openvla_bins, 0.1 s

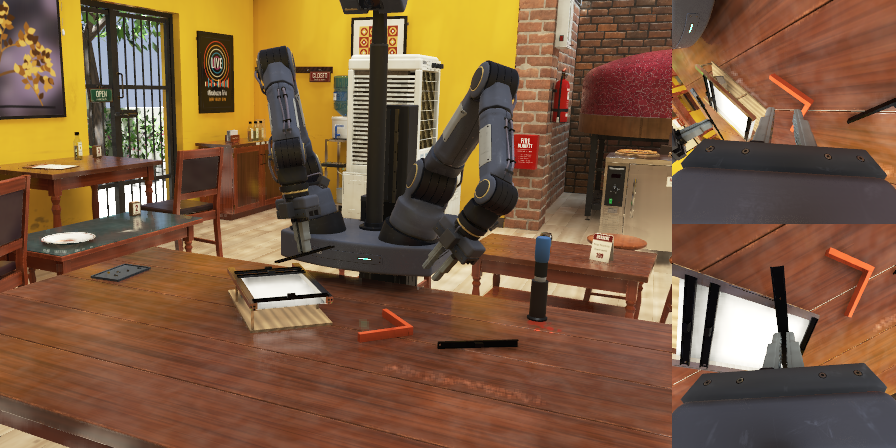R -76 55 1554, 16 98 10, 67 -3 -74, 7. L 217 102 1454, -52 72 45, 48 69 -54, 26. Base. Camera 535, 2 -98 -20

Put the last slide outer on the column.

119 130 133 132 139 135 0 138 134 123 120 139 123 60 128 128 128
